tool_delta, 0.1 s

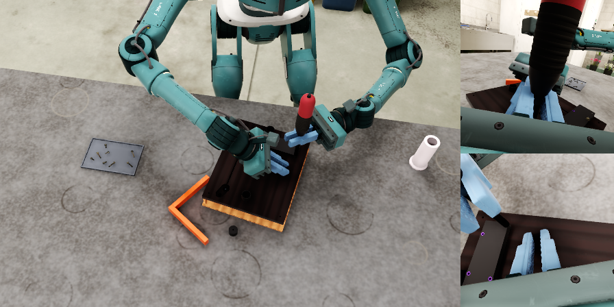R 137 1004 603, 72 70 -1, -1 -1 -100, 11. L 152 928 637, -90 -8 -43, -44 5 90, 10. Base. Camera 1830, 0 84 54, 100 0 0

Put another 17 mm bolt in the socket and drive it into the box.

R477496519502494501500 L506495503500499501490 B500500500
